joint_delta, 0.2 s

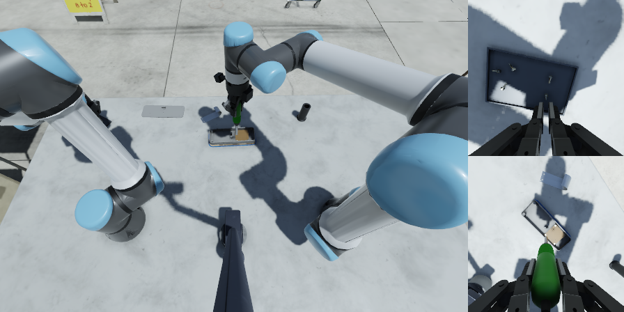R joints 34 5 100 105 90 -15, 416 -22 240, -1 0 -100, 74 -67 0, 31. L joints -40 16 120 136 91 -148, 525 638 48, 0 0 -100, 95 -31 0, 7. Camera -96 -1 845, 46 -1 -89, -2 -100 0

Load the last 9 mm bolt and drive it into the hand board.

R500500499499500500490 L501508502509500503501
